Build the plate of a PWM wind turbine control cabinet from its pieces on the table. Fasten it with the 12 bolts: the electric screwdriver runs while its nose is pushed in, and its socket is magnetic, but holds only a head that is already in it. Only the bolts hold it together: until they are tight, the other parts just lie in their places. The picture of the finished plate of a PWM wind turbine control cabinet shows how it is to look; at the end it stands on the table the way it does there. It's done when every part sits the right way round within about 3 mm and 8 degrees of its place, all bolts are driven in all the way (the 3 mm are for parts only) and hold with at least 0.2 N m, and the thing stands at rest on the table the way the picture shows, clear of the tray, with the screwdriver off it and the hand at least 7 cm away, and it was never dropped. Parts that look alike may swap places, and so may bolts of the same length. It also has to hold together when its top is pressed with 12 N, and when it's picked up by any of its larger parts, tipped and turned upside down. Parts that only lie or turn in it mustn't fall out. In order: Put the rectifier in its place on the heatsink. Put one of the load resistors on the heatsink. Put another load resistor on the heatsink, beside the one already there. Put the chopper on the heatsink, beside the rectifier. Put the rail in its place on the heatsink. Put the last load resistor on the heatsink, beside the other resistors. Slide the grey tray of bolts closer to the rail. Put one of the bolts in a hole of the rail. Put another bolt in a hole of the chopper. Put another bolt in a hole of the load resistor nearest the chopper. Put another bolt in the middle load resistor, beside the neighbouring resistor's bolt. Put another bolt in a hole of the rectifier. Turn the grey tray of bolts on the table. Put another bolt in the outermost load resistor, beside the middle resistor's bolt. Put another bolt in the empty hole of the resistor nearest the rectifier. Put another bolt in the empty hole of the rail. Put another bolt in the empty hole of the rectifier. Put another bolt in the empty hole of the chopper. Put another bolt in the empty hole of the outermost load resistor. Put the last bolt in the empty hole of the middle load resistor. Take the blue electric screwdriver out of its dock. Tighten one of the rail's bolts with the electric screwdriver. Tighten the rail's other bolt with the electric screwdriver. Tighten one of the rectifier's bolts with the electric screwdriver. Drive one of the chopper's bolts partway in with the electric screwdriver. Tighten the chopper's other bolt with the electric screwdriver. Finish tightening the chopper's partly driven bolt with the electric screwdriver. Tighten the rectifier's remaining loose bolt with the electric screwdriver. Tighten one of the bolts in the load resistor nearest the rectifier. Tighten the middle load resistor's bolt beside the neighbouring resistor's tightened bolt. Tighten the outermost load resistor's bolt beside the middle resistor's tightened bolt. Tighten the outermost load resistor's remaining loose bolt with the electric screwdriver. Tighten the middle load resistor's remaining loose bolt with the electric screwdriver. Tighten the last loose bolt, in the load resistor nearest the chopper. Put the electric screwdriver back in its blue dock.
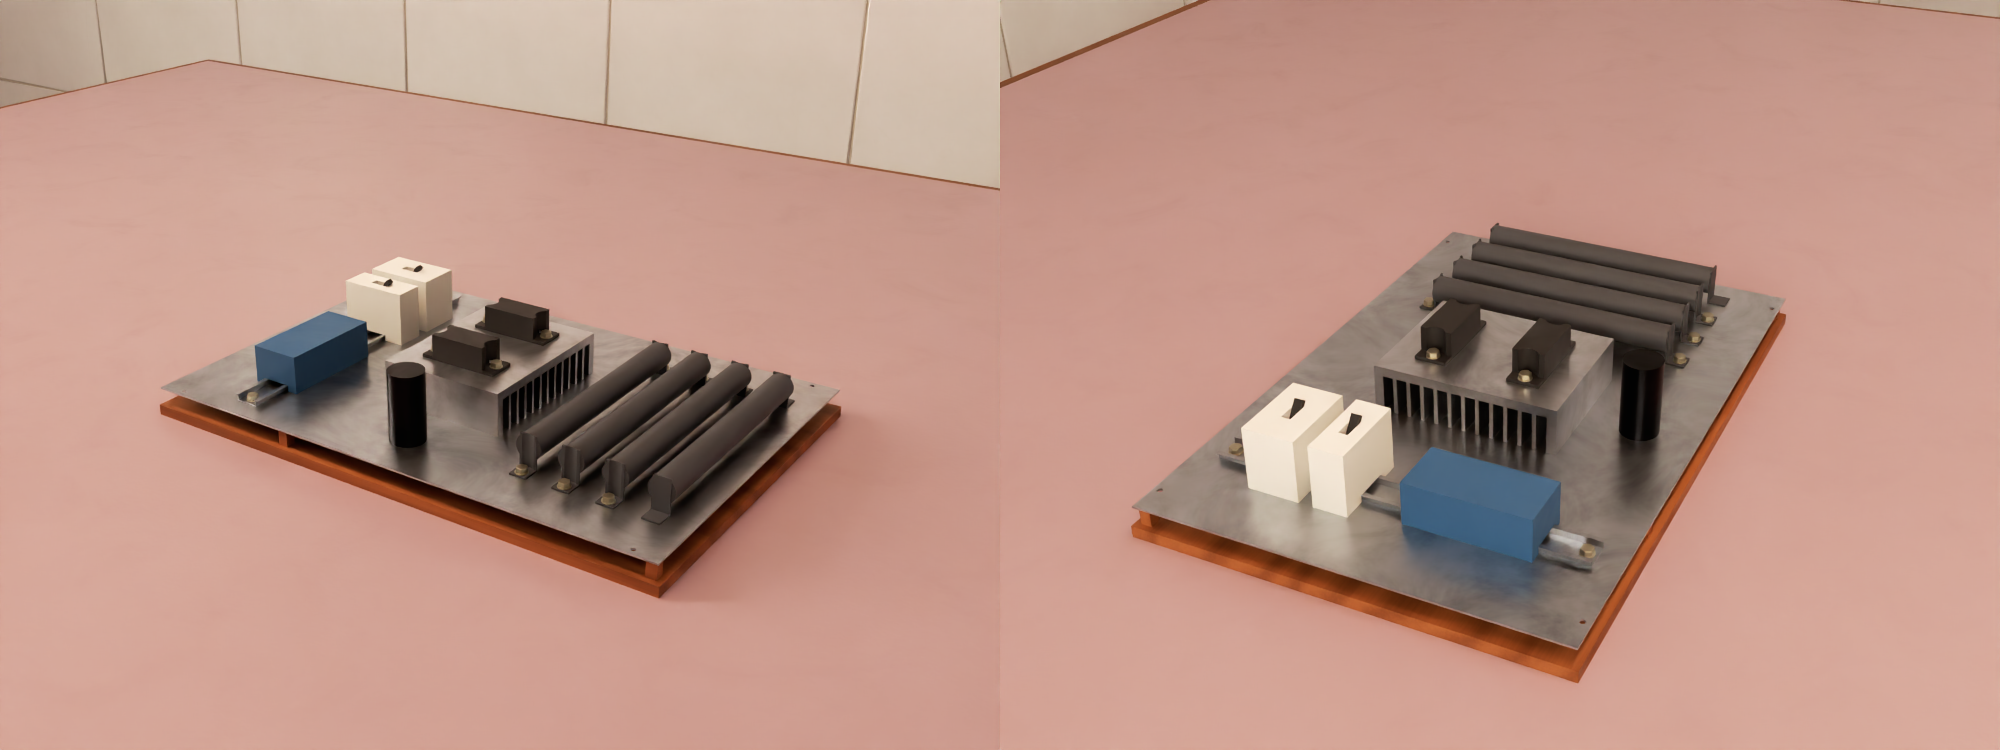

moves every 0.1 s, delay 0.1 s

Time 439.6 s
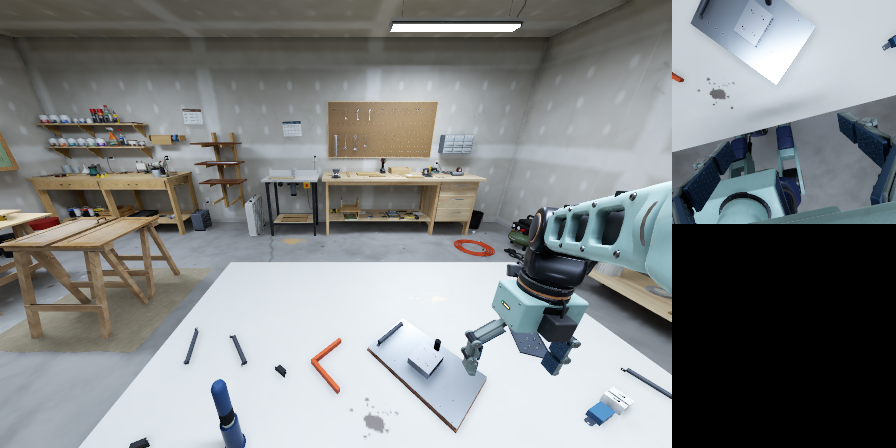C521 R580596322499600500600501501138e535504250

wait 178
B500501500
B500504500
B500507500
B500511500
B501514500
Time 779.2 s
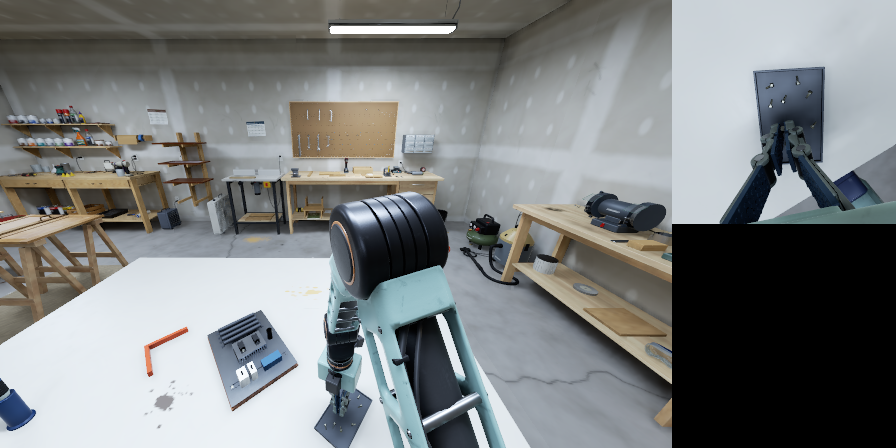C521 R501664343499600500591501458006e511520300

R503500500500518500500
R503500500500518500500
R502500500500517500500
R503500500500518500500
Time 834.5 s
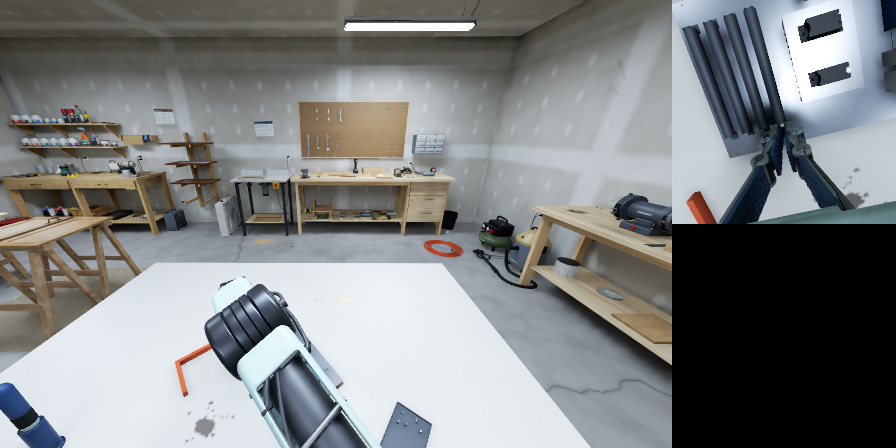C521 R433664376504600504564501423006e471556307

hold
hold
hold
hold
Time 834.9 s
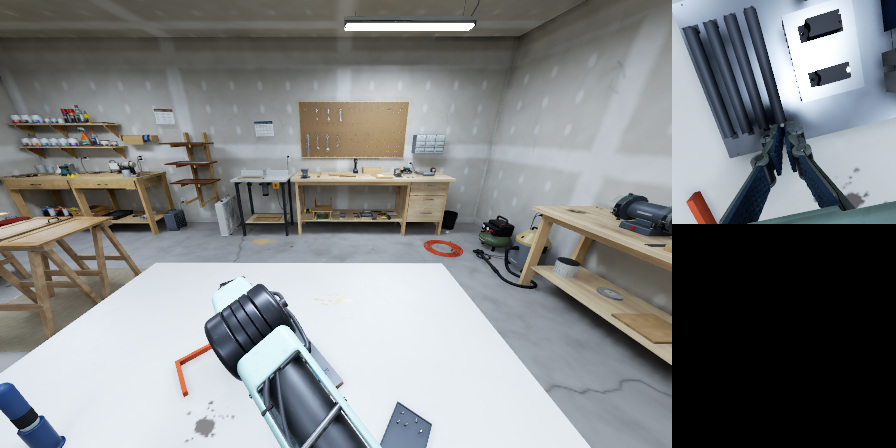C521 R433664376504600504564501423006e471556307

hold
R501502499500500501500
R501503499
R500503500
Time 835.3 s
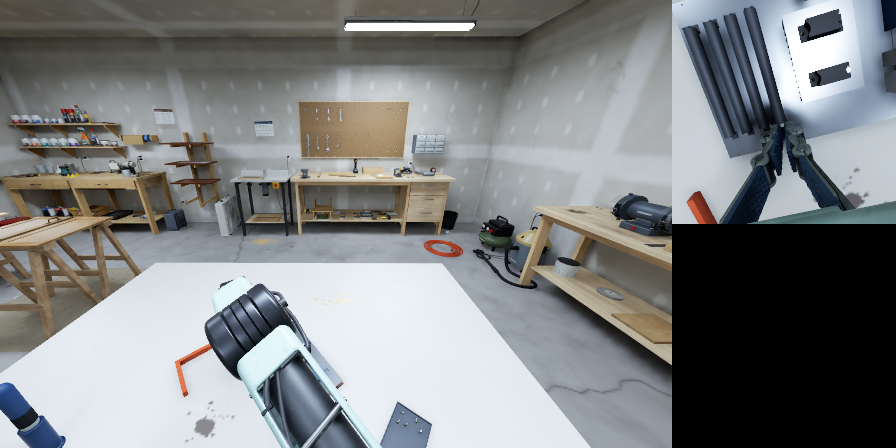C521 R433664376503600504564501423006e471556307

hold
R499502499
R500502498
R501502499
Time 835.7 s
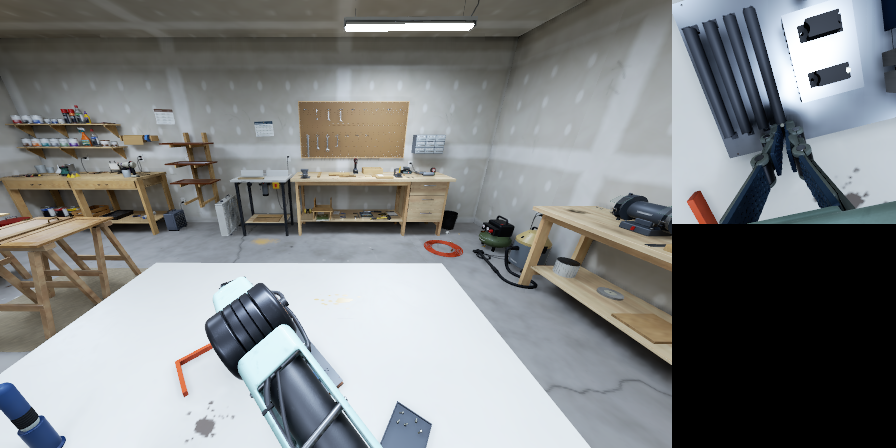C521 R433664376503600504564501423006e471556307

hold
R501501501
hold
R500502501
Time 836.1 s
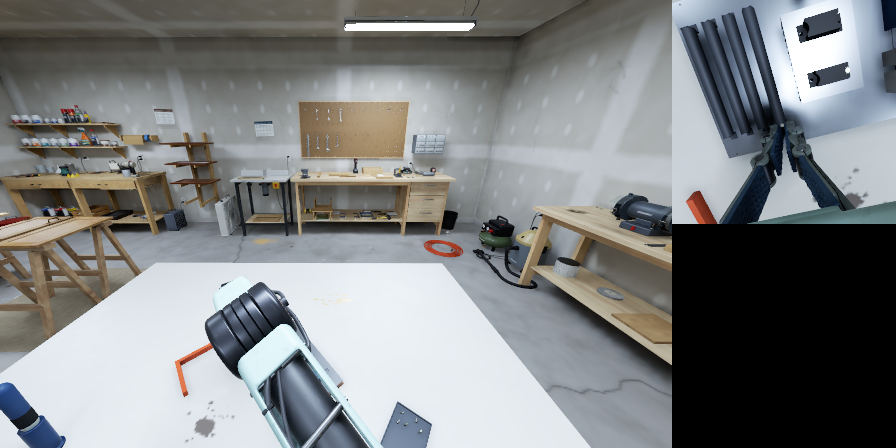C521 R433664375503600504564501423006e471556307

R499502501
R500501500
hold
hold
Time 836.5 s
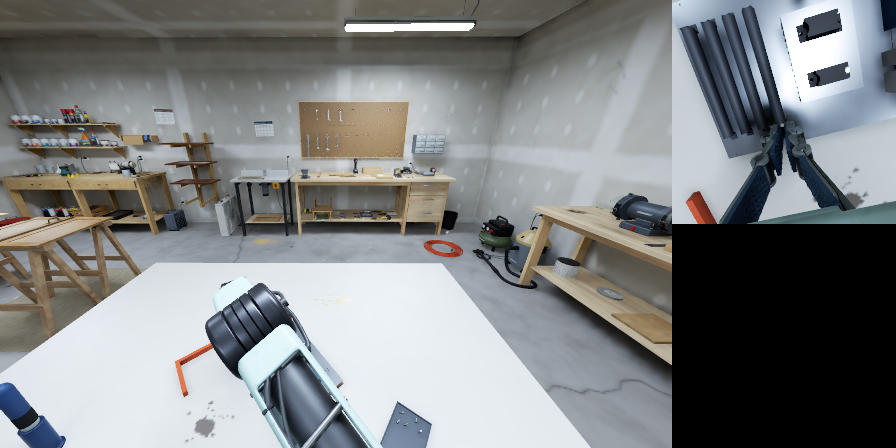C521 R433664375503600504564501423006e471556307

R500502500
hold
hold
hold
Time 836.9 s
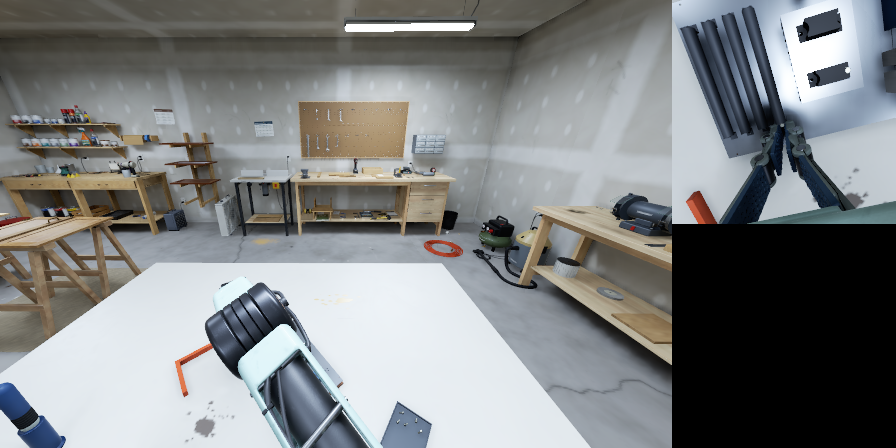C521 R433664375503600504564501423006e471556307

hold
Re506498505
hold
R500502500499500500514
R500501500500500500503
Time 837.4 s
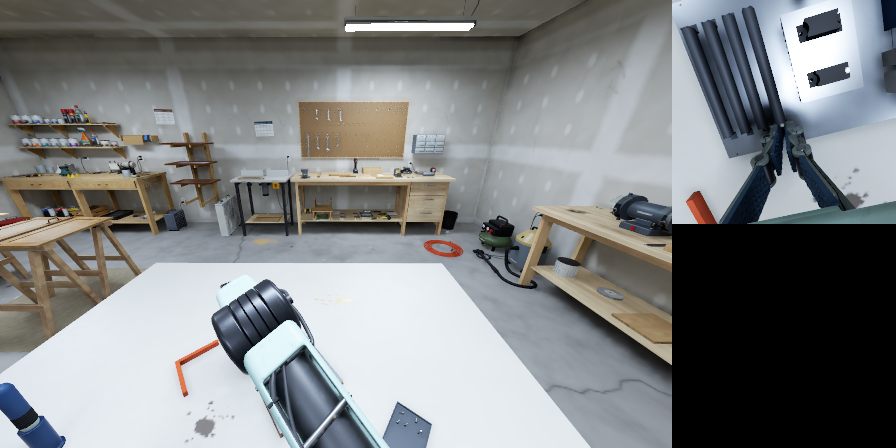C521 R433664375503600504564501423006e472555308

R500500501500500500505
hold
hold
hold
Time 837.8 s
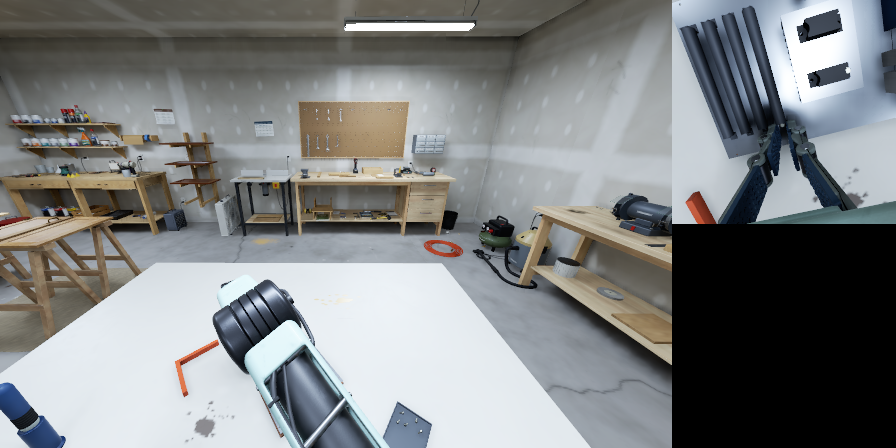C521 R433664375504600504564501423013e473555308

hold
hold
hold
hold
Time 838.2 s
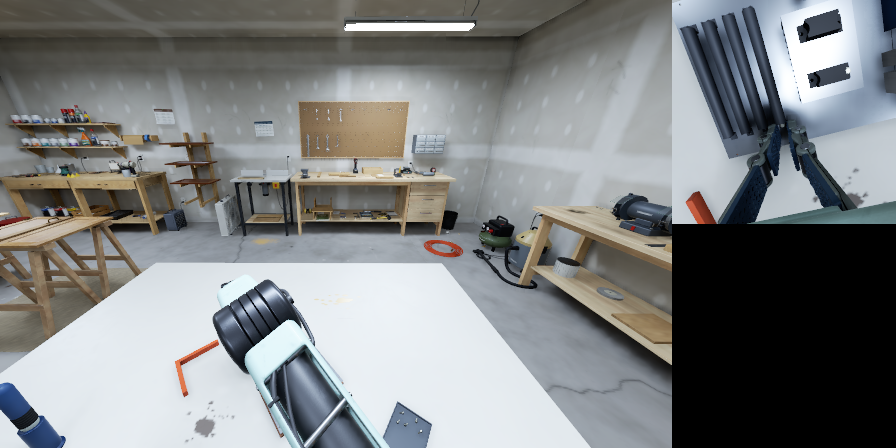C521 R433664376503600504564501423013e473555308

R500501500
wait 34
R500500500
R499498499
R499495499
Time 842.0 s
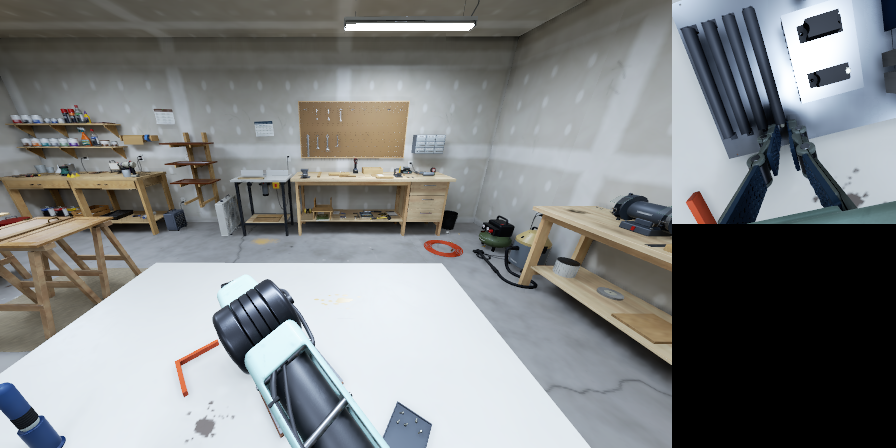C521 R433664375503600504564501423013e473555308

R499492500
R500489499500500501500
R502485498
R508482496499501503515
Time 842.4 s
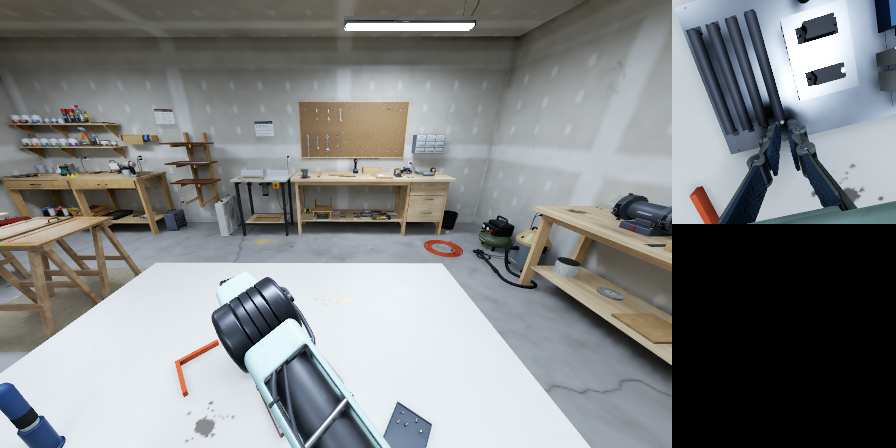C521 R433661375503600504564501423013e473553307

R516480494498501505500
R526480491496502507500
R535482487495502510500
R542487486494503512500
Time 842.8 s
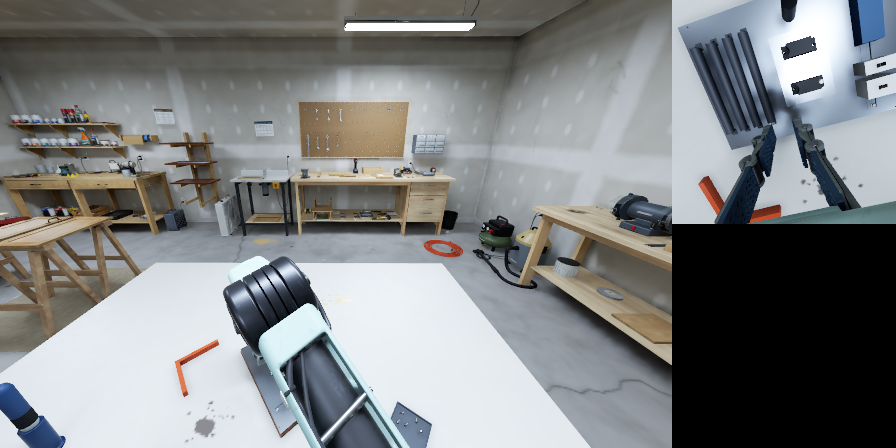C521 R439653372496600501562503422029e481542306

R545492485493503512500
R547497484493502512500
R547498484493503512500
R547498484493503513500
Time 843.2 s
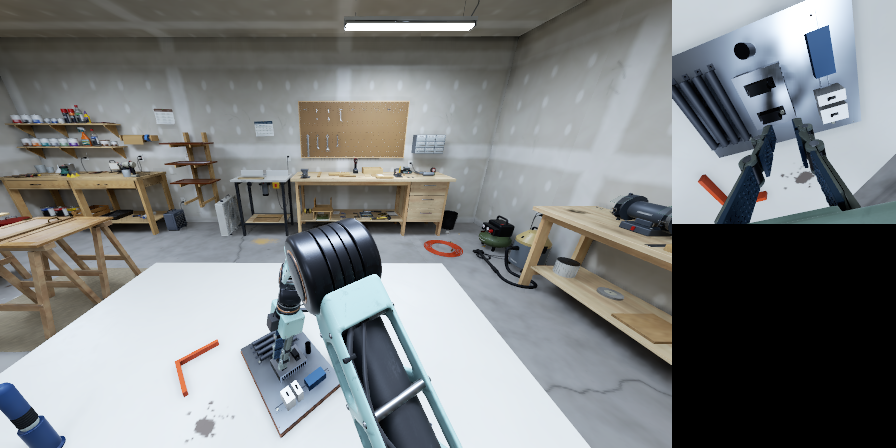C521 R459649366477597493558508419028e500529307

R547499484492502513500
R548500484492502512500
R547500485492503512500
R548500484492503513500
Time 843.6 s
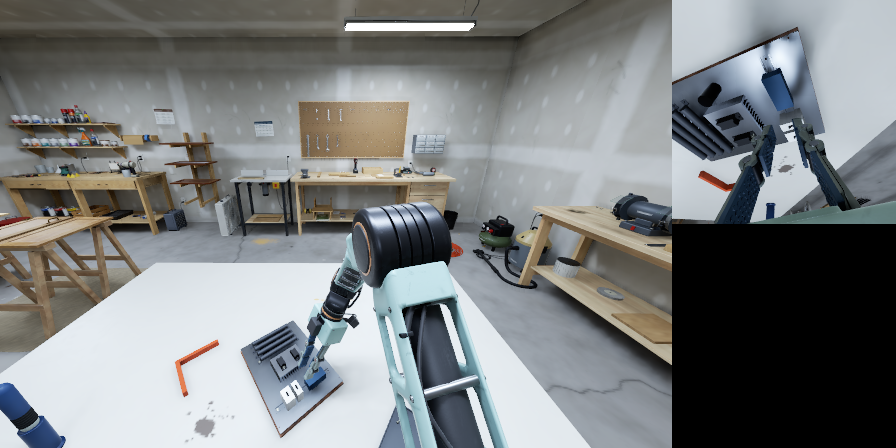C521 R481648359459590484553510416028e519525309

R549501484492502513500e532508512
R547501484492502512500
R548501483492502512500
R548501484492502512500
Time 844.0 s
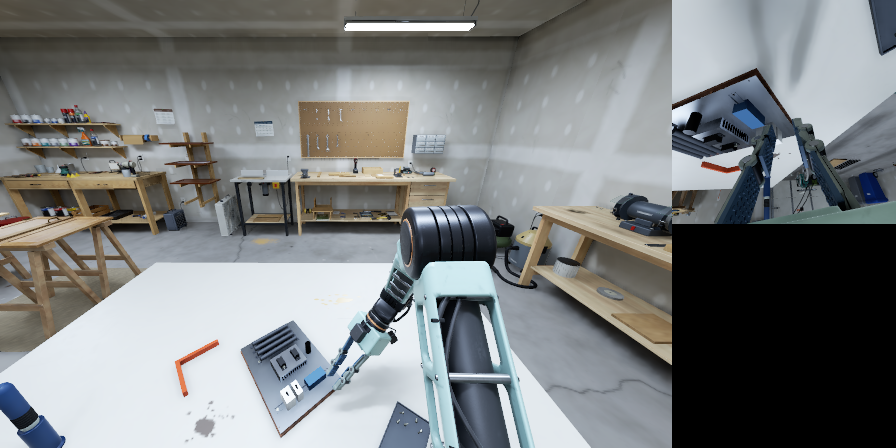C521 R505648351439576476547509412028e538528316

R547502485491501512500
R547502485491501512500
R548502485492501512500
R547503485492501512500
